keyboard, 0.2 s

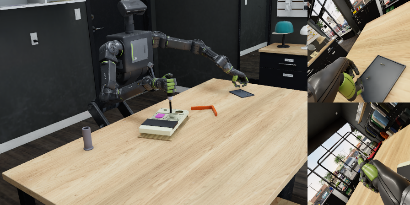R 113 492 1773, 98 -9 -16, -17 -9 -98, 0, tips 54 100 77, 22 32 65, 5 28 63, -11 27 62, -27 38 71. L 542 703 2271, 14 99 -5, -99 14 -3, 2, tips 17 -35 106, 18 -60 108, 7 -44 74, -10 -40 66, -21 -39 60. Base. Camera 731, -2 32 95, 100 6 0

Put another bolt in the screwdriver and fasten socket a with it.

L> x1
